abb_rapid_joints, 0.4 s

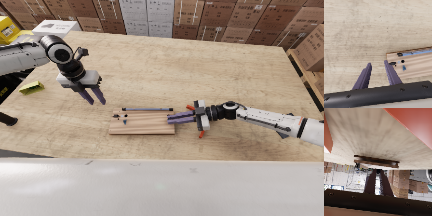R joints 47 46 -89 84 -25 41 -115, 402 -35 47, -1 94 -34, -100 -1 0, 12. L joints 84 57 -99 100 84 -77 -135, 460 300 108, 0 0 -100, 1 -100 0, 44. Torso joints 394. Base. Camera 138 1 588, 52 1 -86, 1 -100 0
T_ROB_R: MoveAbsJ [46.9,45.6,-88.9,84.2,-25.0,40.7,-115.1], vmax, fine, tool0;
T_ROB_R: g_MoveTo 12.1;
T_ROB_L: MoveAbsJ [84.0,56.6,-98.8,99.8,84.2,-76.8,-135.2], vmax, fine, tool0;
T_ROB_L: g_MoveTo 43.7;
Set_torso [394.4];
Set_base [0.0,0.0,0.0];

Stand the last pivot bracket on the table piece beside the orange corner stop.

T_ROB_R: MoveAbsJ [46.0,44.9,-88.5,82.8,-24.8,41.2,-116.1], vmax, fine, tool0;
T_ROB_R: g_MoveTo 10.2;
Set_base [0.0,0.1,0.0];
